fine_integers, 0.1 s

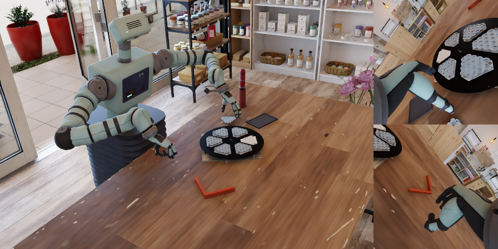R 504 -259 148, 0 0 -100, 98 18 0, 18, tips 14 18 91, 14 60 92, 5 36 62. L 480 283 101, 1 -1 -100, -99 15 -2, 81, tips 12 10 103, 18 -88 105, 4 -90 105. Base. Camera 1389 -1215 1007, -55 68 -48, 80 59 -7
50368,-25934,14757,20169,24082,40,1791,1385,1789,9069,1413,6033,9175,543,3648,6244,48031,28297,10098,-20452,23768,-232,8060,1235,1013,10331,1764,-8819,10455,386,-8956,10533,0,0,0

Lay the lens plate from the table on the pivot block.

50364,-25938,14764,20174,24084,58,1817,1349,1762,9052,1415,6038,9171,542,3649,6254,47173,29544,9448,-22205,22043,-122,8060,1238,1029,10363,1786,-8864,10460,391,-8908,10524,0,3,-1
